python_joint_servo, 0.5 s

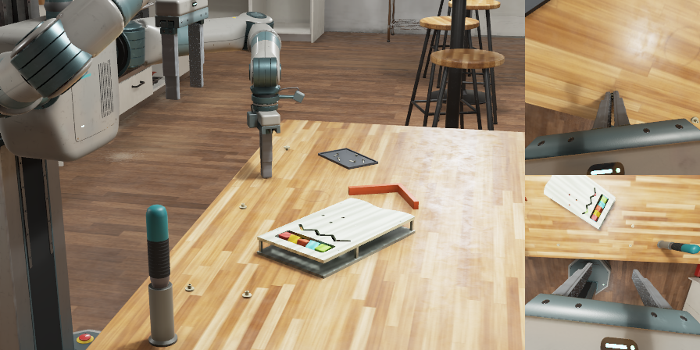R joints 111 46 -69 113 -60 115 -103, 463 -241 360, 0 0 -100, 0 -100 0, 95. L joints 86 65 -97 135 -99 84 -78, 424 310 16, 0 0 -100, 52 -85 0, 7. Torso joints 581. Base. Camera 1136 -1682 720, -32 89 -32, 94 34 -1
right.servo_j([1.939, 0.796, -1.213, 1.973, -1.046, 2.009, -1.796])
right.gripper.move(0.095)
left.servo_j([1.504, 1.134, -1.697, 2.359, -1.729, 1.459, -1.355])
left.gripper.move(0.007)
torso.move(0.581)
base.move(0.000, 0.000, 0.000)

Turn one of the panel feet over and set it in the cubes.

right.servo_j([1.955, 0.818, -1.354, 1.880, -0.900, 1.790, -1.680])
right.gripper.move(0.023)
left.servo_j([1.627, 1.170, -1.572, 2.257, -1.345, 1.480, -1.414])
left.gripper.move(0.000)
